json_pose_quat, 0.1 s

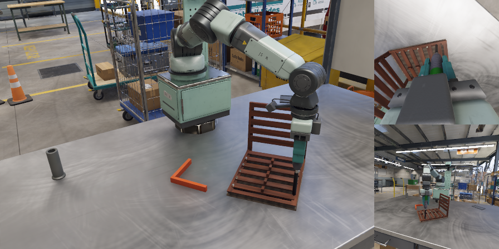R 621 -12 164, 0 0 -100, 62 -78 0, 30. Camera 1164 -625 656, -80 40 -44, 47 88 -6
{"arm": {"position": [0.621, -0.012, 0.164], "rotation": [0.000, -0.945, -0.328, -0.002], "gripper": 0.030}}

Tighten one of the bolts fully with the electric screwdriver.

{"arm": {"position": [0.621, -0.013, 0.164], "rotation": [0.000, -0.945, -0.328, -0.003], "gripper": 0.000}}
